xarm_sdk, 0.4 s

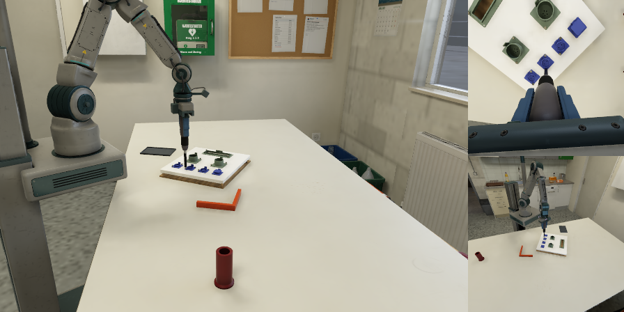R 434 -63 189, 1 0 -100, -24 -97 0, 34. Base. Camera -253 -1186 569, 60 72 -34, 77 -64 2
arm.set_servo_cartesian([434.5, -63.4, 189.0, -180.0, -0.3, -14.1])
arm.set_gripper_position(265)
base.move(0.0, 0.0, 0.0)

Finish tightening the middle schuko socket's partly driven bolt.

arm.set_servo_cartesian([434.7, -63.3, 185.2, -180.0, -0.3, -14.1])
arm.set_gripper_position(188)
